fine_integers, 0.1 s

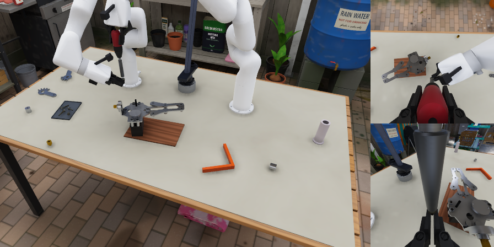R 347 -201 198, -43 74 -52, 87 50 0, 5. L 334 -184 402, 38 0 -93, 2 -100 0, 36. Camera 1285 499 881, -72 -28 -64, -37 93 0
34718,-20134,19782,-10944,-18918,-6098,479,33404,-18358,40150,-30818,-272,-6052,3646

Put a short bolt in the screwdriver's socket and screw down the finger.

34717,-20131,19790,-10941,-18920,-6095,0,33319,-18270,39655,-30827,-270,-6050,0
